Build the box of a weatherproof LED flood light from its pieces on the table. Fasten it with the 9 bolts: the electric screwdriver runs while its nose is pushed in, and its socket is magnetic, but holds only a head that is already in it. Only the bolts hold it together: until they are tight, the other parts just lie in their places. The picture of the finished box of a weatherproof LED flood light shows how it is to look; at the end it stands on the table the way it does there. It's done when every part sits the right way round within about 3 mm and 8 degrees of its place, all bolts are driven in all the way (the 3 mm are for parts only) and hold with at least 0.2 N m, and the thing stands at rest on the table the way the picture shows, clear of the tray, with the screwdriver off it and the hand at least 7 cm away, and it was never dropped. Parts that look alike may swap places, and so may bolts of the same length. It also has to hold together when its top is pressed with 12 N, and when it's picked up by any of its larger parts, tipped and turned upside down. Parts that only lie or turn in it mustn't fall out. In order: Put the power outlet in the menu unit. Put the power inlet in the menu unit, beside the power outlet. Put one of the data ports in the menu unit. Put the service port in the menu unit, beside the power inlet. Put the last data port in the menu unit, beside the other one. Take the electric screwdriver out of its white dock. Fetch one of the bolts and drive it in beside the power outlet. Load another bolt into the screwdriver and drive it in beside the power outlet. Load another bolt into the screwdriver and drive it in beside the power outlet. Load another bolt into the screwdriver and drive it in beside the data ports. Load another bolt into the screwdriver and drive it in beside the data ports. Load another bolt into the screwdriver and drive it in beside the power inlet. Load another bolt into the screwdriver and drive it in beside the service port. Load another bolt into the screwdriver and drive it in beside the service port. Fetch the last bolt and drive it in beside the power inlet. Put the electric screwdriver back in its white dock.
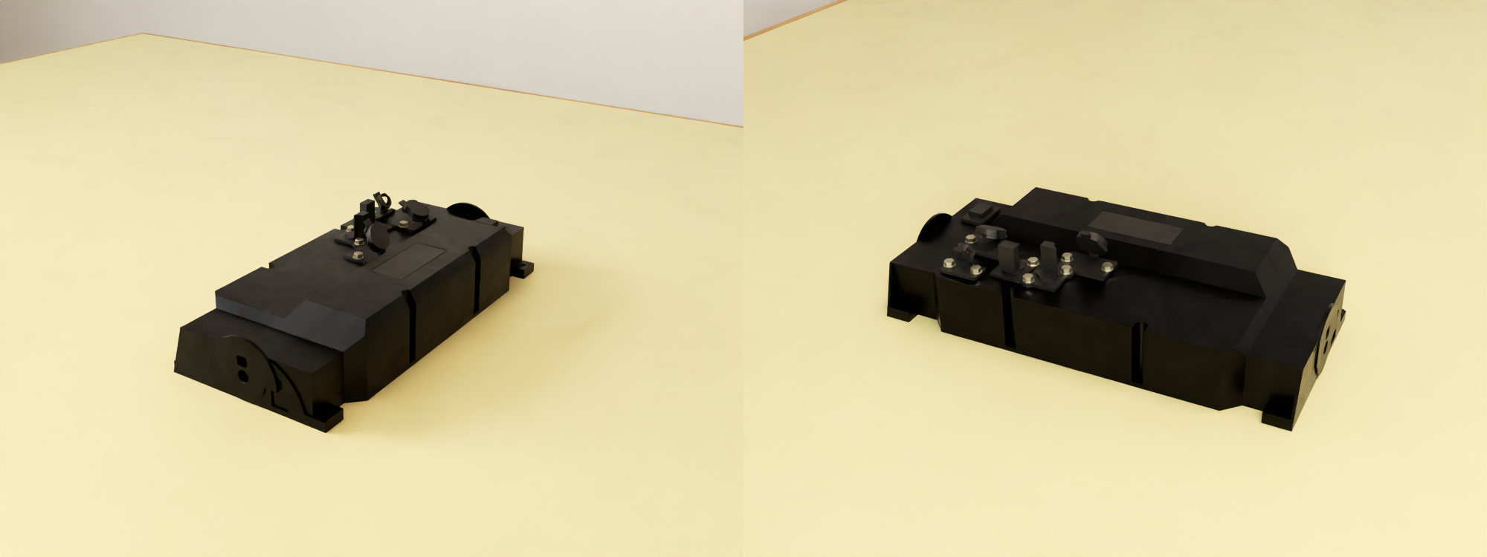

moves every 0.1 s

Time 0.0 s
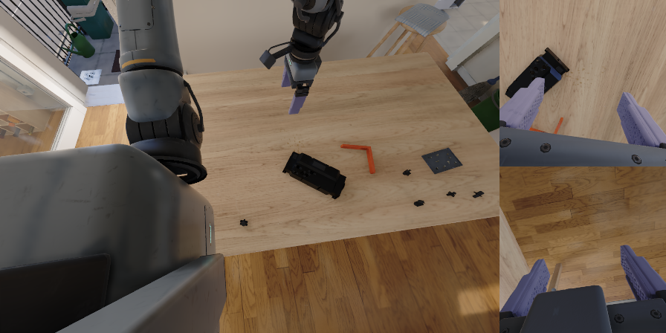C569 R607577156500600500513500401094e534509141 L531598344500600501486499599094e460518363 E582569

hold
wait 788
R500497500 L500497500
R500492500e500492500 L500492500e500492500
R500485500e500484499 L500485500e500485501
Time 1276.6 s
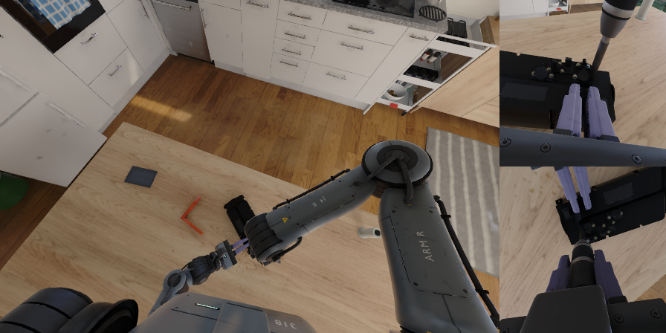C568 R509672243498600504462496592030e567576278 L495698241580543542547500412011e421624155 E510568

hold
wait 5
R500503499
R500502499e497496501
R500500499e496490501
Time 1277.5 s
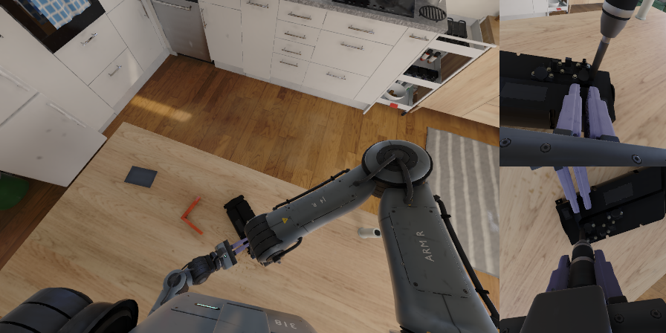C568 R509672243498600504463496593030e566575278 L495698241580543542547500412011e421624155 E510568

R501496499e496487502
R501491499e496485502
R501483499 Le500499499
R501479499
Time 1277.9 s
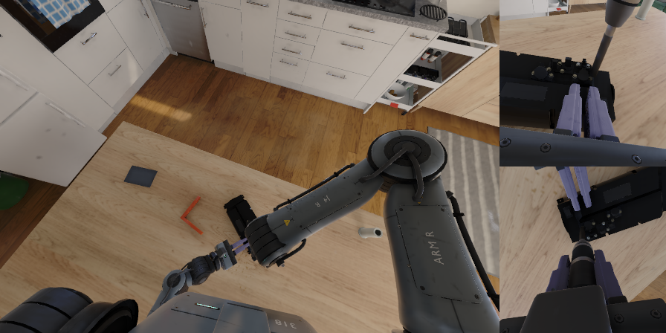C568 R508668243498600504463496593030e564569279 L494699241580543542546500411011e420624155 E510568

R500483500
R500489500
hold
hold
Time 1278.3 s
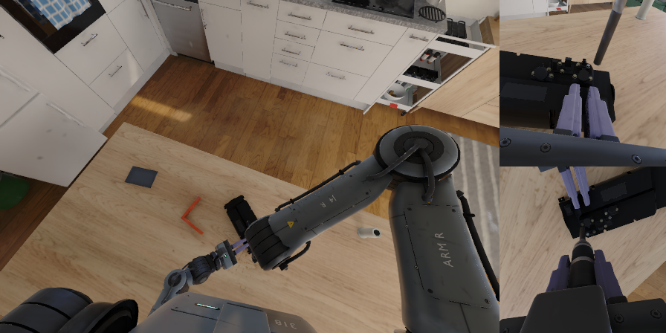C568 R509663243498600504463496593030e565565279 L495699241580543542547500412011e421625155 E510568

hold
hold
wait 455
R501499500 L499502499
R505498503 L499500499
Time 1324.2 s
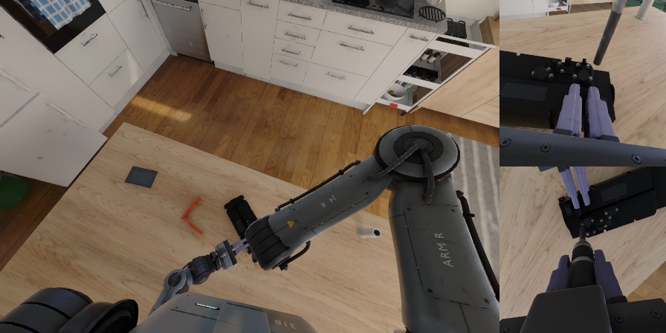C568 R509664243498600504463496593030e565565279 L495699241580543542547500412011e421624155 E510568

R510496507 L499496499
R517494512 L498489499
R524493518500501500500 L496483498500500501539
R532492521 L489479493
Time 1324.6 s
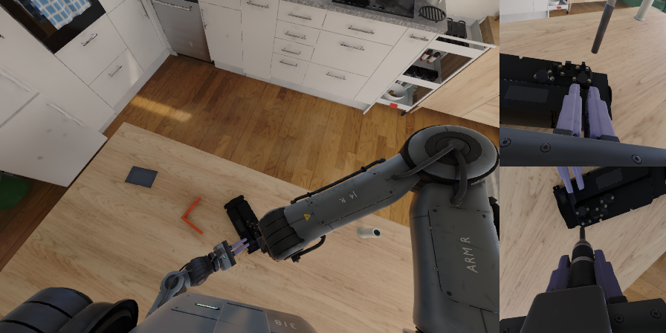C568 R515662247498600504463496593030e577562276 L494696241580544542547500412011e420622153 E510568

R538491521 L482477489
R539491519 L475477486501501501500
R540491516499501499500e547487472 L472478487503502503500
R542491514 L475483493508505507500
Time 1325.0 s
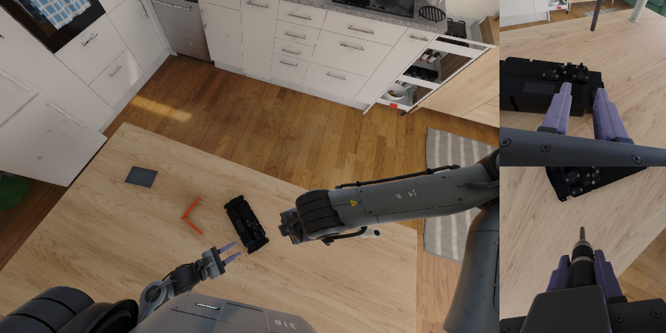C568 R533658257498600503464497593030e600557265 L483685235579545541545503411037e413611147 E510568

R545491513500501500500 L482489500513509511500
R547492512e544492457 L489495508516512514500
R546494510500501499500 L494498514517514516500
R545495509500501499500 L496499517519516518500
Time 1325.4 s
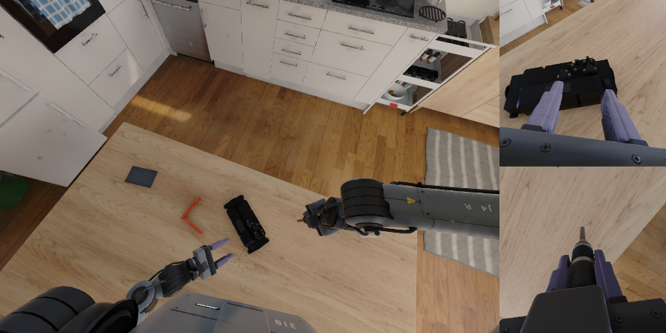C568 R553654262499600503465497594030e619554247 L477682238576552539526531409050e407610148 E510568

R544495506 L496499517520517519500
R545495504499501500500 L496499516520518519500
R546495503e522502456 L496499516519518518500
R544495501 L496499516518518517500
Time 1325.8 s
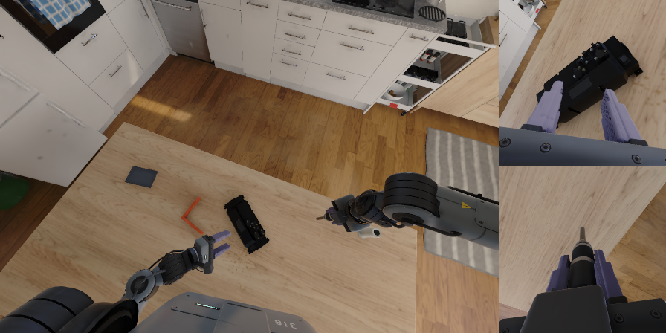C568 R573653264498600501466498594030e631555227 L476681245570561536489560421050e402614153 E510568

R543496499500501499500 L496500515517519517500
R545498497 L496500515516520517500
R547497497 L496498516516521518500e486518521
R548498495500501499500 L496498516516522517500
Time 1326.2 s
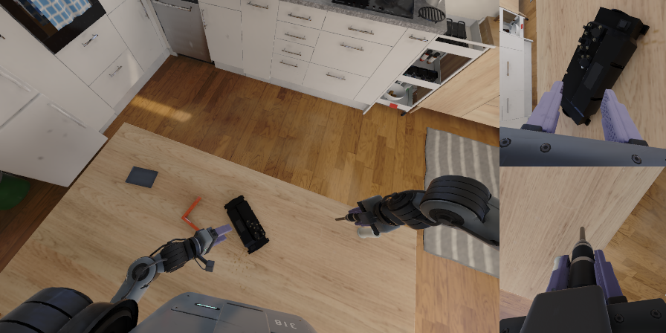C568 R593652263499600501467498594030e637560208 L474682252563570533451569447050e396621162 E510568

R547498493 L496498516516523517500
R546498491 L495498516516523517500
R545499489499501500500 L495499516515524516500
R543501487 L495499515513524515500
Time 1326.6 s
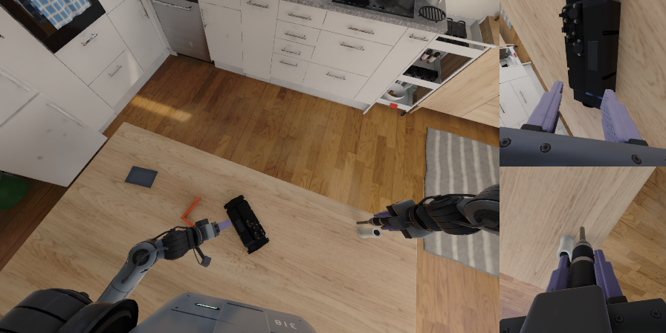C568 R614651259499600501468499595030e638565193 L472680259556578530422561487050e388627176 E510568

R542501486 L495498515512523515500
R538501484500501499500 L496498514512524515500
R530502485 L496498515512526514500
R520501490 L494498517511527514500
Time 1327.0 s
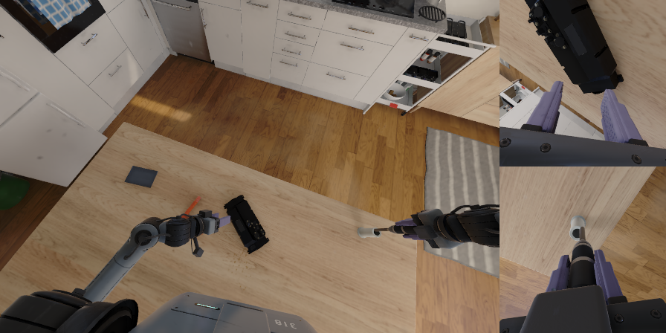C568 R630652252499600500469499595030e637569182 L470679266548584526413541529050e382631195 E510568

R512500493 L494499516510527515500
R506500497 L495499516510527514500
L496499516509528513500e491494561
R500499500 L496498515508528513500e487484568
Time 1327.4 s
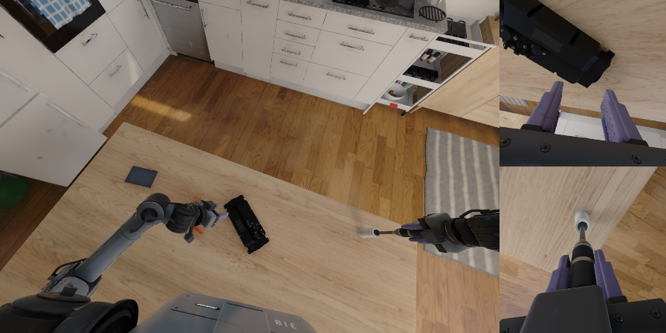C568 R633652250500600500469500595030e637570180 L468678273539590521428516567050e378632220 E510568

L494497516507527512500e489479565
Re500497501 L495497515506528511500e495477559
L495498515506529512500e500477554
L495497516506530512500e504476549
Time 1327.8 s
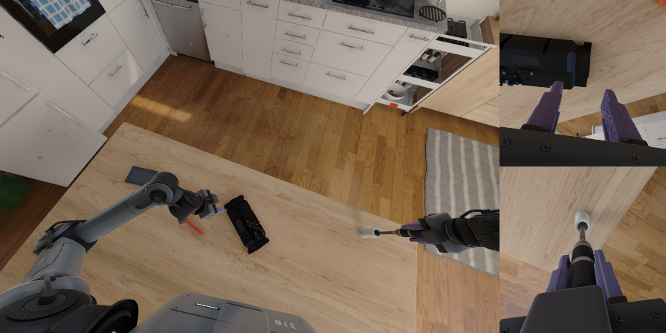C568 R633652250500600500469500595030e637569180 L465677280530594516462496592050e375622246 E510568

L495498515505530511500e506476544
L496498515504529510500e507476540
L497497515503528509500e508475537
L497497515502529509500e510474534
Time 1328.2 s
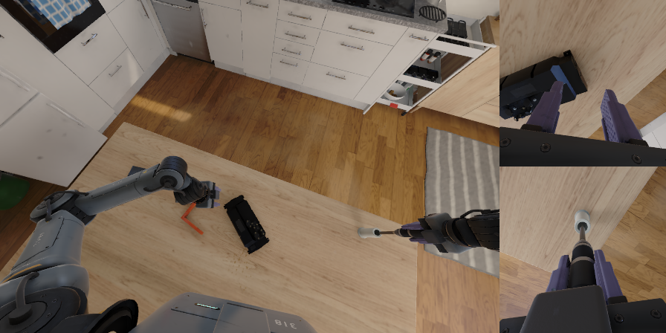C568 R633652250500600500469500595030e637569180 L463676285522597512502488599050e378611264 E510568

L495497515502531510500e511473532
L495497515501531509500e512472530
L495497516500531508500e512471528
L495497516500532508500e513470526
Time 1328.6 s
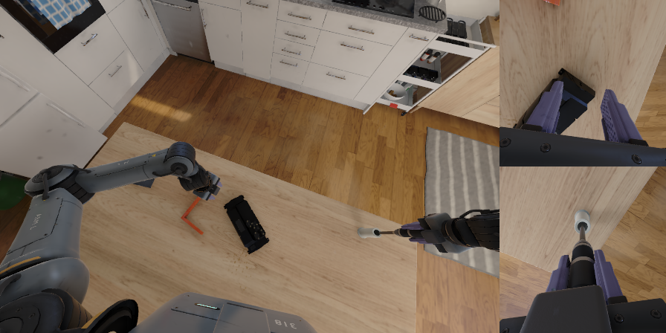C568 R633652250500600500469500595030e637569180 L461675292512599506548489587050e383599277 E510568

L495497515500531508500e515470524
L496497513499527506500e514473520
L497498510498522505500e512477516
L498498507499515504500e510483511
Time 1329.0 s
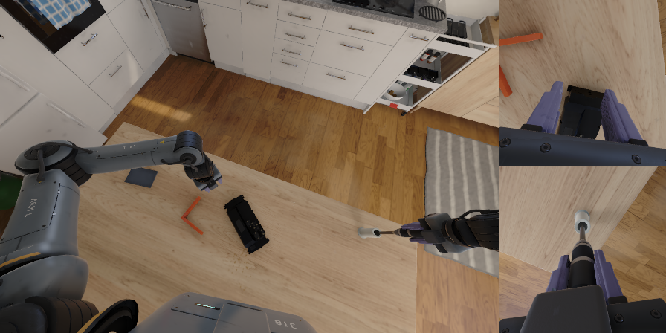C568 R633652250500600500469500595030e637569180 L459674298502600500583498555050e389587286 E510568

L499499505500510502500
L499500502499505501500
hold
hold
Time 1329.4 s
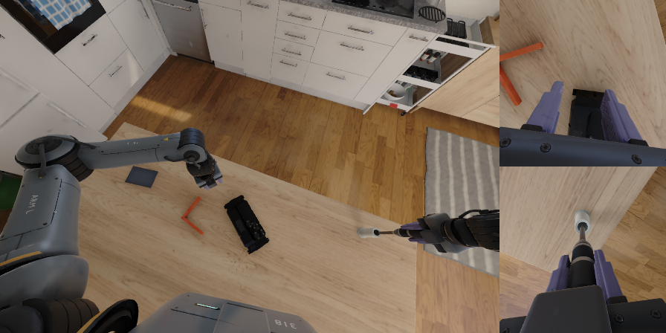C568 R633653250500600500469500595030e637569180 L458674300500600499588500547050e390585288 E510568

hold
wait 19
R500501500
R500504501
R501510501
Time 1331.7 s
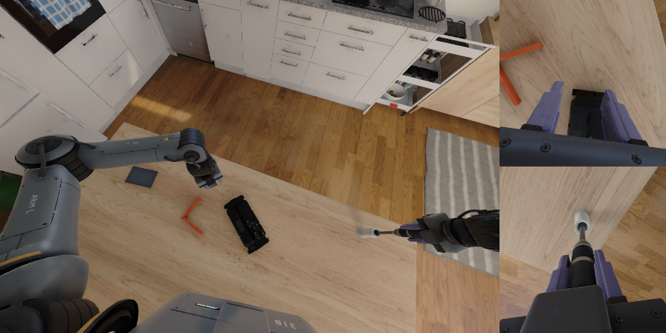C568 R633654250500600500469500595030e637569180 L458674300500600499588500548050e390585288 E510568

R502518500
R502524500
R501526500
R501527500
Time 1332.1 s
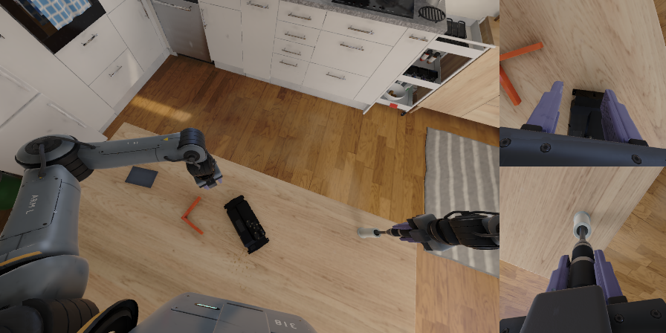C568 R634664251500600500469500595030e637569183 L458674300500600499588500548050e390585288 E510568

R500527500
R500527500
R499525500
R500519500
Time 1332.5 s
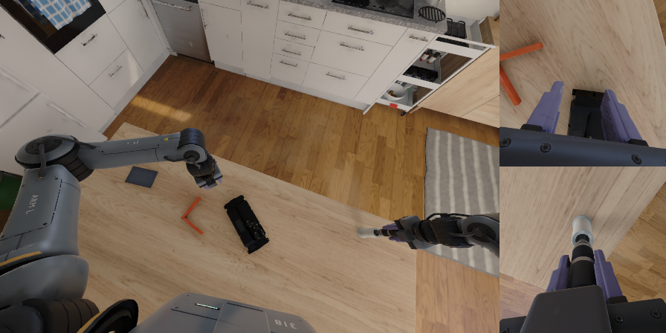C568 R634676250500600500469500595030e638569187 L458674300500600499588500548050e390585288 E510568

R500511501
R500504500
R500500500
hold
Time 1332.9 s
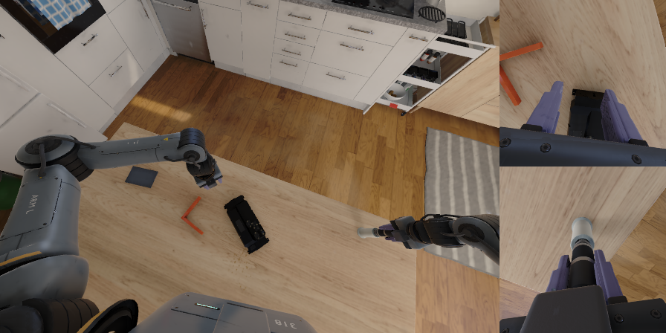C568 R633679251500600500469500595030e638570189 L458674300500600499588500548050e390585288 E510568

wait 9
R500500500
R500502500
R500503499
R500502500
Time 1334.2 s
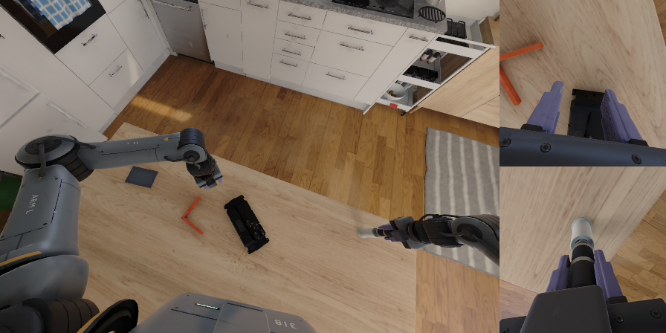C568 R633680250500600500469500595030e638570189 L458674300500600499588500548050e390585288 E510568

R500502500
R501502500
R501502500
hold
